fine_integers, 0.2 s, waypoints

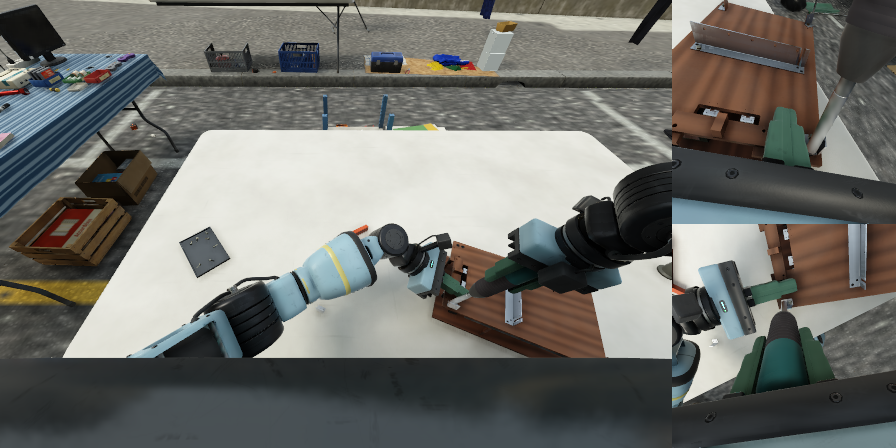R 333 -281 233, 10 19 -98, -39 -89 -22, 32. L 369 -278 92, -37 -83 -42, -91 41 -1, 0. Base. Camera 155 5 609, 62 0 -78, 0 -100 0
33349,-28103,23261,-28653,5995,-861,3229,36908,-27840,9186,11216,-17550,7313,0,0,0,0

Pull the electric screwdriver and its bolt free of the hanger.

33294,-29061,23130,-28206,6047,-1036,39,36881,-27718,7147,11569,-17919,6961,13,-6,-3,-2
